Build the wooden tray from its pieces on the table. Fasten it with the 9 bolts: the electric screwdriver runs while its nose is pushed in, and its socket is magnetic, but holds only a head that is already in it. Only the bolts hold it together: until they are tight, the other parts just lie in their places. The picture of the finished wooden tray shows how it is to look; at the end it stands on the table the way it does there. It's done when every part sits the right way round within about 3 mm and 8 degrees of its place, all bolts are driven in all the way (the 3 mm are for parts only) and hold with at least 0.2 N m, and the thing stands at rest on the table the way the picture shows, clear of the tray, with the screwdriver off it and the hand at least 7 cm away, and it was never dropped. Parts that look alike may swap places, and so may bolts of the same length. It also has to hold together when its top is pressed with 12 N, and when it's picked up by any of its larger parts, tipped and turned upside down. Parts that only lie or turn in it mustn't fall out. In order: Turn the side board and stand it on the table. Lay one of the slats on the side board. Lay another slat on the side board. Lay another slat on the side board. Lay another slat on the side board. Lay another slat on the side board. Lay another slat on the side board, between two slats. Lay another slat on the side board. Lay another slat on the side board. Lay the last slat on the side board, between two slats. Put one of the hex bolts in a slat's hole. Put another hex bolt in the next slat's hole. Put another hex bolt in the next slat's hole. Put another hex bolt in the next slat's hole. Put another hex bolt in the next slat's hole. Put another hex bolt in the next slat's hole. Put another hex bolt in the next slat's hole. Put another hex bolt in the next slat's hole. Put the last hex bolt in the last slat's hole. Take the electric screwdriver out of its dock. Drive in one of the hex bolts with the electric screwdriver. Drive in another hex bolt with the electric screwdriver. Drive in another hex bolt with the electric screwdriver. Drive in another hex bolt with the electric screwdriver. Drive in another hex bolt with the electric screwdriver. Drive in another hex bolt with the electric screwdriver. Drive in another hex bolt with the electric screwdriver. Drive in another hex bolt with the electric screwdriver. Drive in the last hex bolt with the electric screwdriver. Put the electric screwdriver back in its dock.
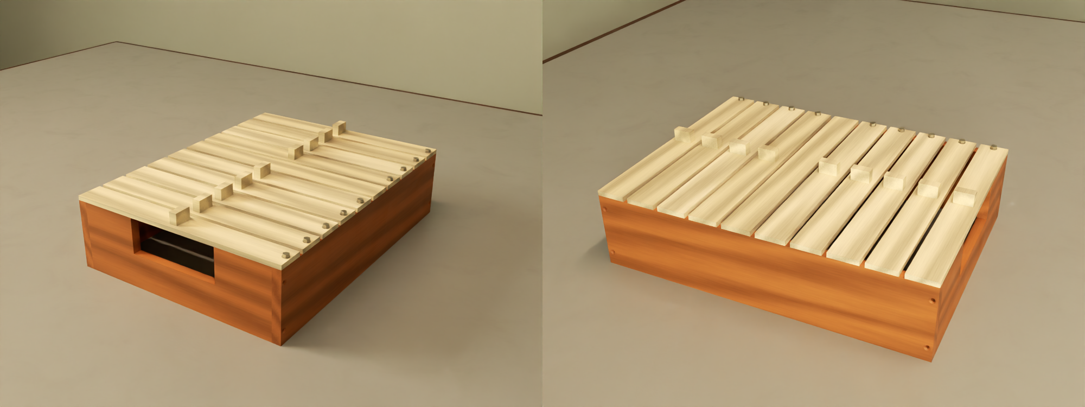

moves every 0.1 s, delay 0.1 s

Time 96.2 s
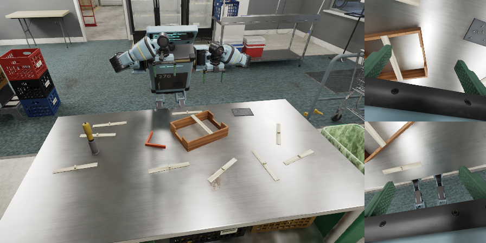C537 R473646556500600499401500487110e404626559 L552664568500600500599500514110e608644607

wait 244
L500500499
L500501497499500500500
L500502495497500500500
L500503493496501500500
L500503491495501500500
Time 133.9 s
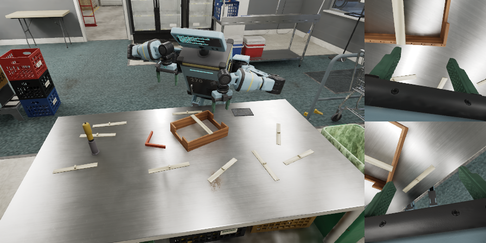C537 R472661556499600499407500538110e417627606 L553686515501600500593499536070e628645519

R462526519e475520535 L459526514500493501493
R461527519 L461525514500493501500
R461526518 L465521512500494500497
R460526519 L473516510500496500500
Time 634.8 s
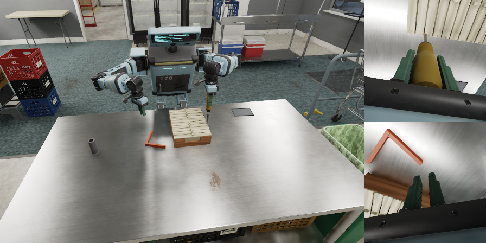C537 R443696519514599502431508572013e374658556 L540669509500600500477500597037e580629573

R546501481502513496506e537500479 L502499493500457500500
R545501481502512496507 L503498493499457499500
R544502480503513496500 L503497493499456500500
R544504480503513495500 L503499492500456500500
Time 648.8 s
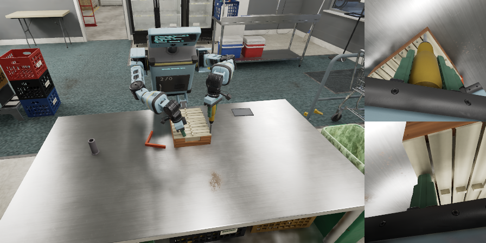C537 R503715492533594504485501599000e431666545 L543681498501600499433500425037e573632569

hold
hold
hold
hold
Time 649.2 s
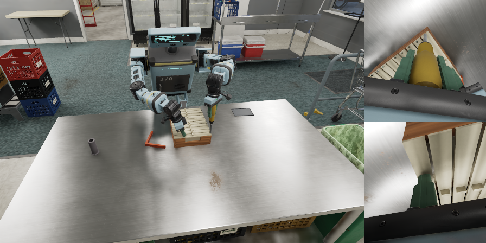C537 R503715492533594504485501599000e431666545 L543681498500600499433500425037e573632569

hold
L500509499
hold
hold
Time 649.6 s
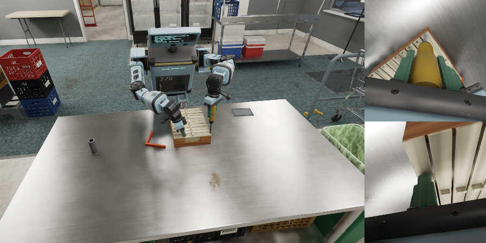C537 R503715492533594504485501599000e431666545 L543681498500600499433500425037e573632569

hold
hold
hold
L500509499
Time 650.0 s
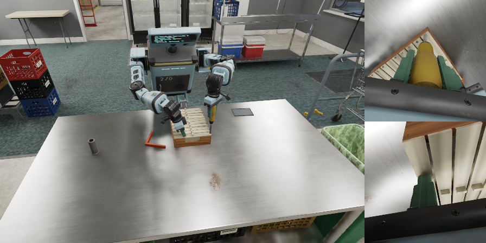C537 R503715492533594504485501599000e431666545 L543682498500600499433500425037e573632569

hold
hold
hold
hold
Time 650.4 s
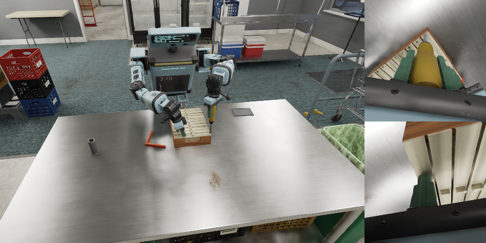C537 R503715492533594504485501599000e431666545 L543682498500600499434500425037e573632569

hold
L500509499
hold
hold
hold
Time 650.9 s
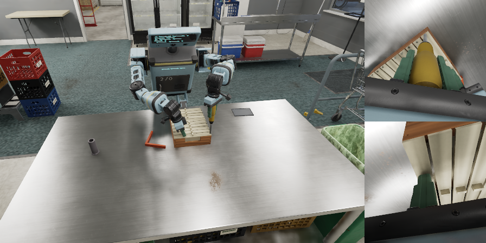C537 R503715492533594504485501599000e431666545 L543682498500600499433500425037e573632569

hold
Le506538494
Re500500501
Le505520497
hold
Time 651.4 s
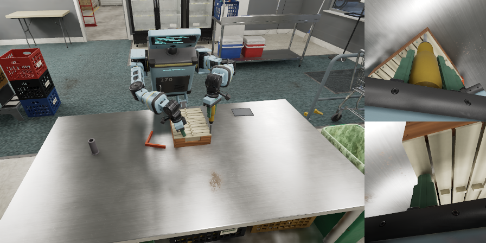C537 R503715492533594504485501599000e431665545 L543681498501600499433500426037e574640567

hold
hold
hold
hold
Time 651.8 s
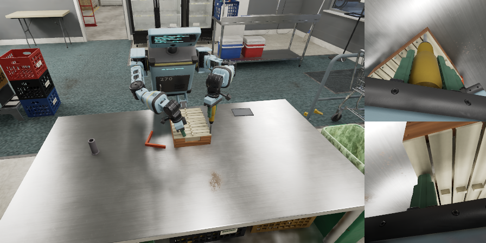C537 R503715492533594503485502599000e431665544 L543682498501600499433500425037e574640567

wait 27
L501506499
L501502499
L500494500
R500504500 L499486502
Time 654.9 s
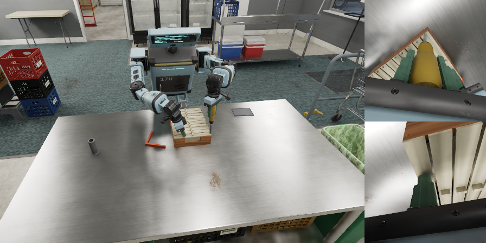C537 R503715492533594504485501599000e431665544 L543681498500600499433500425037e574640567

R500501500 L498487510
R500498501 L497493519
R499496507 L498500518
R498496514 L499501511
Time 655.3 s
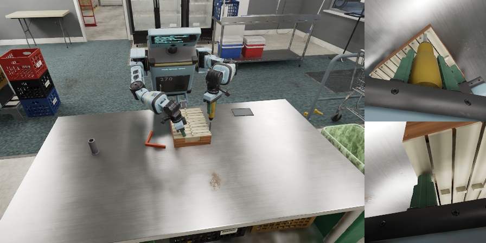C537 R503714493533594504486501599000e429665544 L542678504500600499433500425037e580638570

R497499517 L499502505
R497501517
R498504511
R500507504
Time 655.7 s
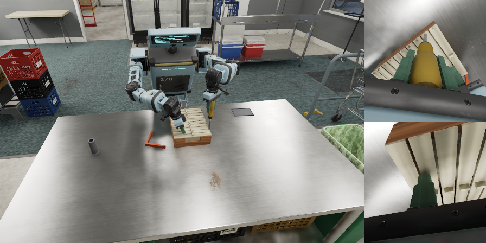C537 R502714500533594504486501599000e422667544 L542678506500600500433500425037e581639570

R500506501
L500499500
hold
hold
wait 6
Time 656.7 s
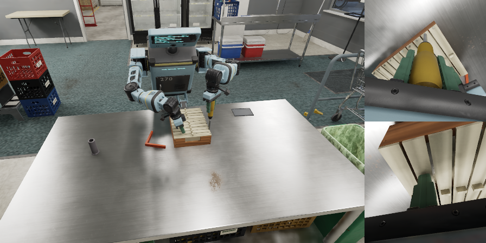C537 R502715500534594504486501599000e422667544 L542678506500600500433500425037e581639570

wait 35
L500500500
L500502501
L500505501
L500506500
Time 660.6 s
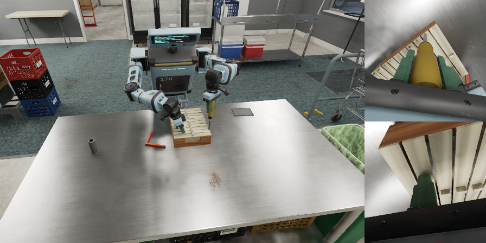C537 R502715500534594504486501599000e422667544 L542679506500600500433500425037e581639571

L500507500
L500507500
L501506499
L501506499
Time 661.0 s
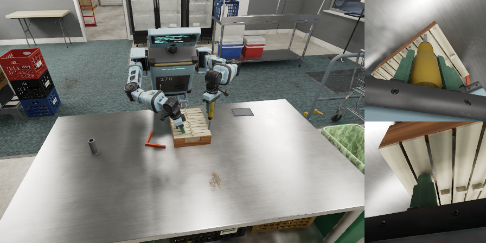C537 R502715500534594503486502599000e422667544 L542680506500600499433500425037e581640571

L501506499
L500507500
L500507500
hold
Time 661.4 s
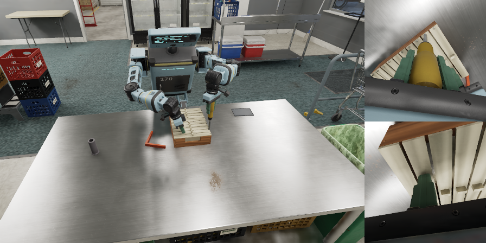C537 R502715500534594503486502599000e422667544 L542681506500600499433500426037e582640571

L501508499501500500500
hold
hold
hold
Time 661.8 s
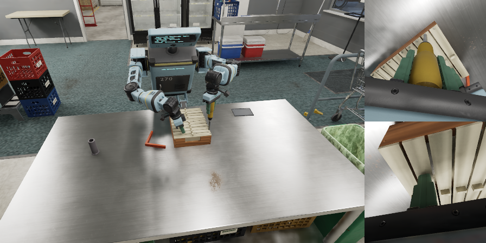C537 R502715500534594503486502599000e422668544 L542681506500600499433500425037e581640571

R501505500
L500508500
hold
L501508499
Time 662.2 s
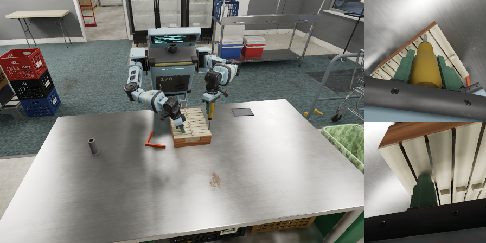C537 R502715500534594503486501599000e422667544 L542681506501600499433500426037e581640571

L501508499
hold
hold
L501509499
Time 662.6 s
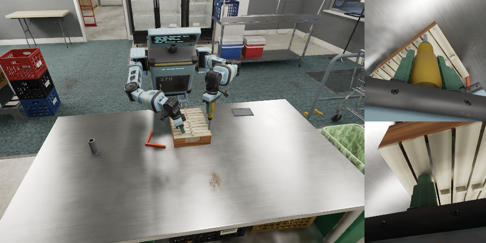C537 R502715500533594503486501599000e422667544 L542681506501600499433500425037e581640571

hold
hold
L501508500
hold
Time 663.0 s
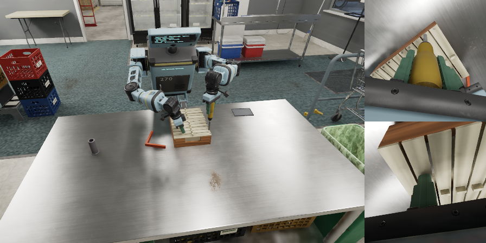C537 R502715500533594504486501599000e422667544 L542681506501600499433500426037e582640571

hold
L501508499
hold
L500509499
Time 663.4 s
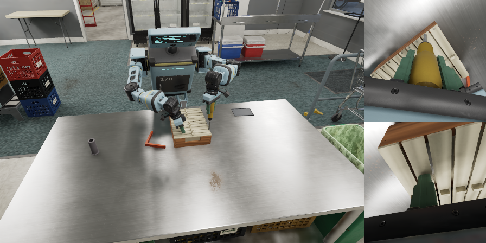C537 R502715500533594504486501599000e422667544 L542681506500600499433500425037e582640571

hold
hold
hold
hold
